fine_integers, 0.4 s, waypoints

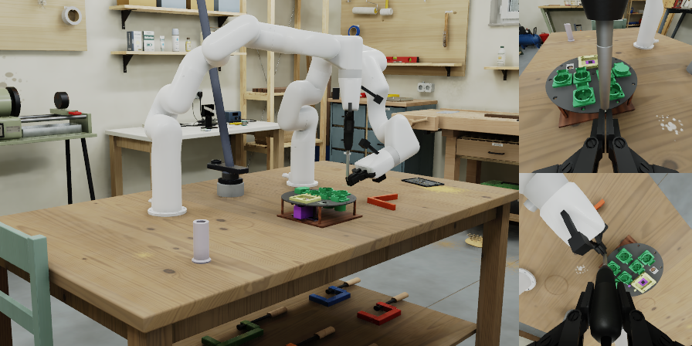R 440 126 286, 1 0 -100, 64 -77 1, 31. L 446 152 102, -24 -90 -37, -97 26 0, 2. Camera 1681 -1496 498, -70 69 -18, 70 72 0
43975,12613,28576,29489,10681,84,3101,44568,15169,10191,12558,-16273,8421,185

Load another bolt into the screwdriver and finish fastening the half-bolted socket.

43947,12786,28509,29057,11800,92,0,44582,15211,10267,12539,-16245,8434,0
